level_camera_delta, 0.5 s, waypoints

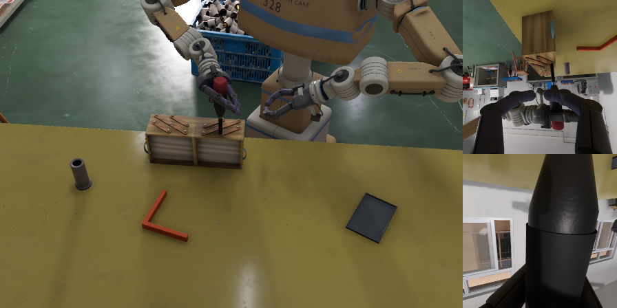R -7 740 916, 28 11 -96, 96 1 28, 0, tips 0 24 142, 0 31 157. L 102 800 1003, -84 50 21, -24 0 -97, 12, tips 0 14 130, 0 -14 131. Base. Camera 1781, 1 70 71, 100 -1 0

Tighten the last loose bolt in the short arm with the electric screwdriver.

R499508501499500501500t514533466i483439478 L500500499500500500501t500499500i500500500 B500500500
